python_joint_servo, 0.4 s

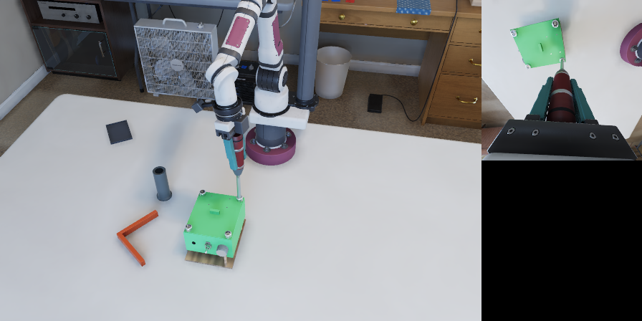R joints 9 7 108 -13 75 -108, 340 -21 1012, 4 12 -99, -96 26 0, 34. Camera 1150 214 1787, -71 -20 -68, -24 97 -3
arm.servo_j([0.150, 0.126, 1.879, -0.229, 1.317, -1.885])
arm.gripper.move(0.034)

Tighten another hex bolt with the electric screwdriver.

arm.servo_j([0.150, 0.128, 1.891, -0.219, 1.300, -1.882])
arm.gripper.move(0.024)
